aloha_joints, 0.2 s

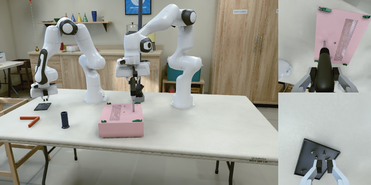R joints -29 19 -31 154 45 14 34, 191 -723 43, 0 0 -100, -68 74 0, 11. L joints 29 -1 7 127 0 55 56, 485 55 289, 0 1 -100, 34 -94 -1, 32. Camera 1748 316 617, -94 -17 -29, -17 99 -1
[0.498, -0.025, 0.125, 2.215, -0.002, 0.953, 0.974, 0.40, -0.513, 0.333, -0.540, 2.682, 0.792, 0.243, 0.593, 0.13]

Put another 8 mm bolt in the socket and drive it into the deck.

[0.497, -0.020, 0.125, 2.226, 0.001, 0.932, 0.973, 0.00, -0.513, 0.333, -0.539, 2.682, 0.792, 0.243, 0.593, 0.14]
